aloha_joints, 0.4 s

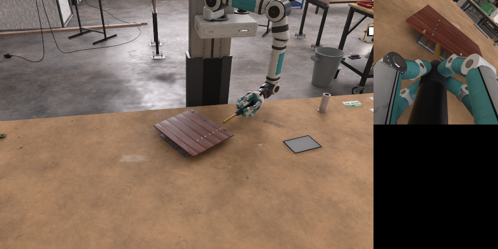R joints -44 85 96 -81 78 -71, 478 66 66, 54 -81 -20, -82 -47 -31, 26, tips 0 -23 145, 19 -8 144, 13 14 144, -10 18 144, -23 -4 145. Torso joints 822. Base. Camera 1743 -397 864, -82 11 -56, 14 99 0
[-0.766, 1.479, 1.674, -1.406, 1.367, -1.236, 0.16, 0.000, -0.023, 0.145, 0.019, -0.008, 0.144, 0.013, 0.014, 0.144, -0.010, 0.018, 0.144, -0.023, -0.004, 0.145, 0.822, 0.000, 0.000, 0.000]

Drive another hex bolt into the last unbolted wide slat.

[-0.604, 1.219, 1.928, -1.573, 1.154, -1.230, 0.07, 0.000, 0.000, 0.132, -0.007, 0.002, 0.126, -0.005, -0.006, 0.126, 0.005, -0.009, 0.123, 0.009, 0.002, 0.123, 0.822, 0.000, 0.000, 0.000]
